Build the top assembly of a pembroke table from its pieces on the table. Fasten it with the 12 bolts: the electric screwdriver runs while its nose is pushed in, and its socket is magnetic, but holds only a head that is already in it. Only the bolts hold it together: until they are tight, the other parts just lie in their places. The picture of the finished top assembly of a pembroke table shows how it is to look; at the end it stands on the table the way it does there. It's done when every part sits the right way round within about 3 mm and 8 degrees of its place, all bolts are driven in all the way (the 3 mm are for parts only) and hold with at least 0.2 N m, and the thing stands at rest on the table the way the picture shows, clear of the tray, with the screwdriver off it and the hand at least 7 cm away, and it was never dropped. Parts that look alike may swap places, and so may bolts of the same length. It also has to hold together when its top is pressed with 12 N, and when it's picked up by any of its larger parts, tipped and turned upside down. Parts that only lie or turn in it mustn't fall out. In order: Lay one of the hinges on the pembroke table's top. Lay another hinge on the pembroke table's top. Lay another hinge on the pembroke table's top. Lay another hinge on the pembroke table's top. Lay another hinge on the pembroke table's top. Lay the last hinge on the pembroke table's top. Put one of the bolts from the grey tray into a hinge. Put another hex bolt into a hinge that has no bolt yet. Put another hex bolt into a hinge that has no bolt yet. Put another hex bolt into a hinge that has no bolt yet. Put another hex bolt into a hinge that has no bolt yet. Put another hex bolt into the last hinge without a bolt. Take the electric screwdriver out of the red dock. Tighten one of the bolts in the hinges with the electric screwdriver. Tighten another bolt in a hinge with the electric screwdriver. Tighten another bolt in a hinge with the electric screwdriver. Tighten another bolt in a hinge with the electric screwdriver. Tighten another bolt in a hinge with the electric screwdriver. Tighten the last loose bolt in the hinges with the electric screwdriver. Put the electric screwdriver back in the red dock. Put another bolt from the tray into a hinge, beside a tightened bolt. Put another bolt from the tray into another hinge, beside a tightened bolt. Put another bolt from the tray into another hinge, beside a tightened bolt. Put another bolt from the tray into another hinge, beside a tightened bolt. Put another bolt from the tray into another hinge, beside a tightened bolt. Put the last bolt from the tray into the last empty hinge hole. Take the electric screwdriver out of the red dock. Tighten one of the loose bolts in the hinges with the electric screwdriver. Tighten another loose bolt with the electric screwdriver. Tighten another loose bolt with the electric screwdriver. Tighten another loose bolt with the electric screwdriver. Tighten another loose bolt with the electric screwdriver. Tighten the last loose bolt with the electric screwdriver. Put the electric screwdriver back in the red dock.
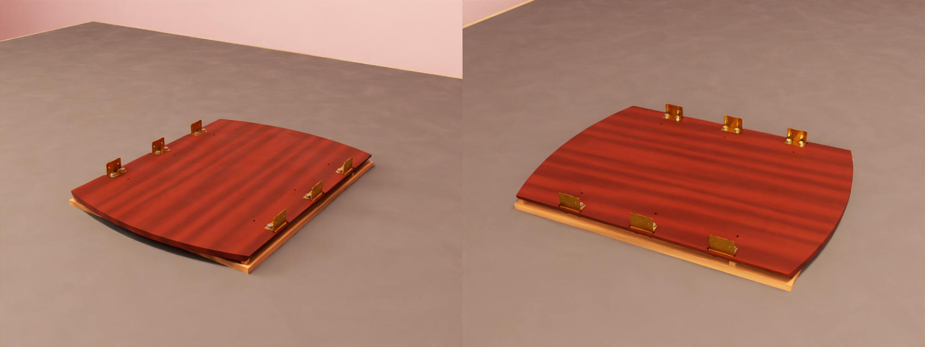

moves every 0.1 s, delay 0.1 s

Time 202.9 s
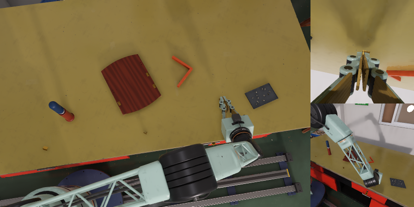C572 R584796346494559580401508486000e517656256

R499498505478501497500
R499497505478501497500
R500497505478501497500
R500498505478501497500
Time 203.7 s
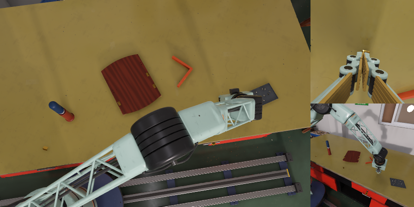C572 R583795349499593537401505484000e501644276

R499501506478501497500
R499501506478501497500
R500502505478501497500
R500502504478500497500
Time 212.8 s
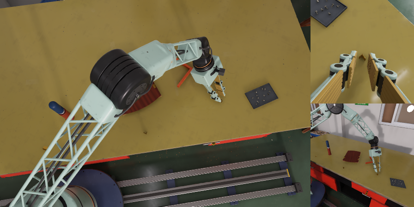C572 R578792352546584470443502418026e476645313

R496497495500481500500
R496498495500481500500
R497499495500482500500
R497499494500482499500
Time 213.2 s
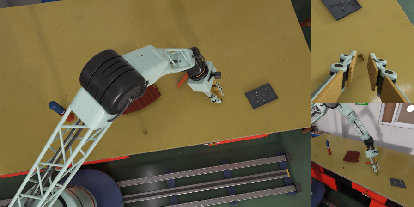C572 R576792351554583484469501405026e472636307

R497498494500482499500
R497498495500482500500
R497498496499482500500
R498500495499484500500
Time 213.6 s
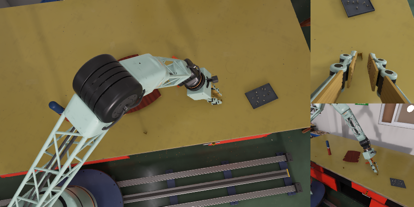C572 R575791348558582498495501400026e471630300

R500503496500488500500
R502507498501492501500
R504513500
R505515499
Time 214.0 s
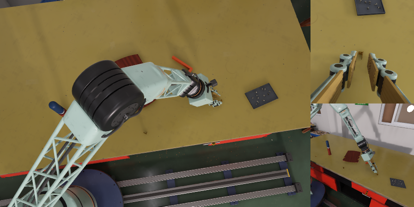C572 R574792347557582508514500401026e473628296

R505514500500500500500
R505512500
R504508501
R502504501
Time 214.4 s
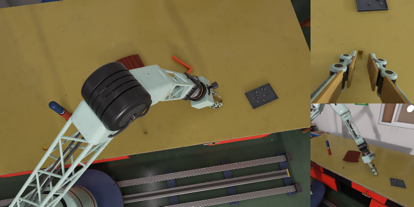C572 R576799347557582508514500401026e477632297

hold
R500500501
hold
hold
hold
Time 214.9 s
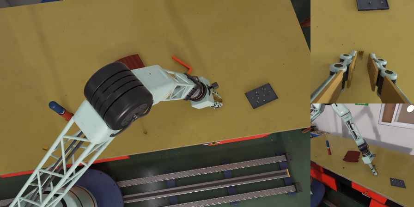C572 R577799347557582508514500401026e477633297

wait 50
R500501500500500500488
R501503500
R502505500
R502505500
R501505500
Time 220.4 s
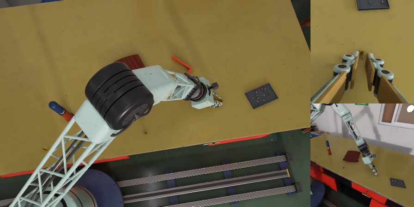C572 R577800347557582508514500401014e478634298

R500504500
R500503500500500500486
hold
hold
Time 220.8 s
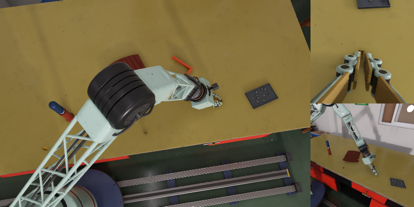C572 R577802347557582508514500401002e479635298

hold
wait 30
R500498500
R500495500
R500490499
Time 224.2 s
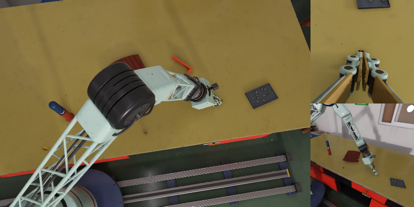C572 R578801347557582508514500401000e478635298

R500485500
R500481500
R499479500
R499483500
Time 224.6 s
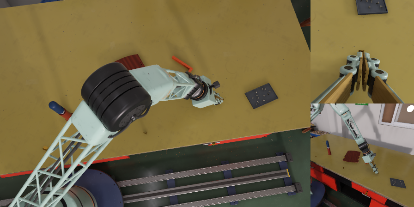C572 R577793347557582508514500401000e475629295

R500490500
R501496500
R500498500
hold
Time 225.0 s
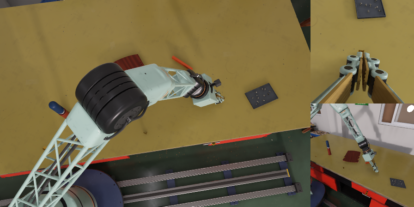C572 R577791347557582508514500401000e474628294

hold
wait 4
B500501500
B500505500
B500513500
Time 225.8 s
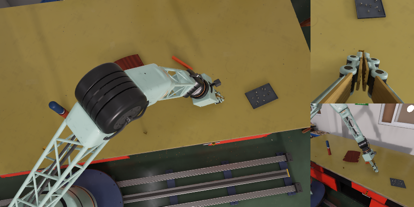C572 R577791347557582508514500401000e474628294

R500499500500500499500 B500521500
B500529500
B499536501
B499543501
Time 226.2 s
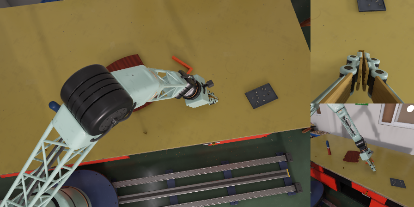C572 R568791346557582508514500401000e466628293

B500549501
B500554500
B499558500
B499562500
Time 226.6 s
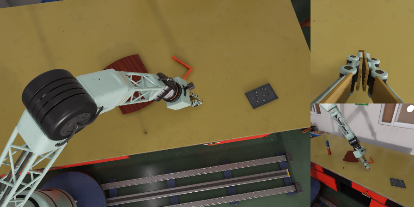C572 R547791343557582508514500401000e446628291

R500500500 B500566501
B500568501
B499570501
B499570501
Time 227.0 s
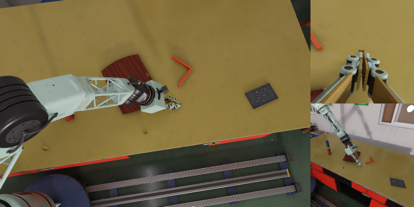C572 R519791340557581508515500401000e419628287

B500570501
B500568500
B500566500
B500564501
